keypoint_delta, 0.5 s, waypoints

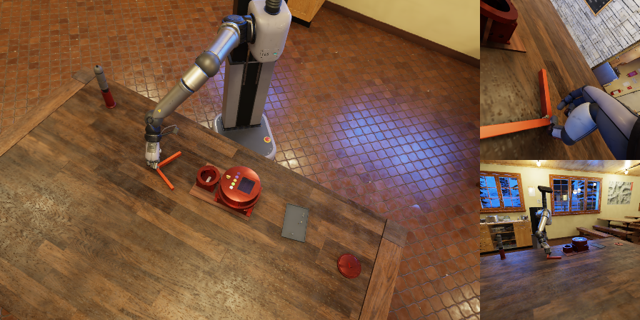R -234 1125 641, 0 100 -3, -8 -3 -100, 7, tips 15 26 93, 14 54 95, 5 36 65, -8 33 56. Base. Camera 1168, 9 85 52, 100 -10 0

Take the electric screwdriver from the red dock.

R500500500506502573494497427t498464510i504535509m498551540r498551547 B500500500
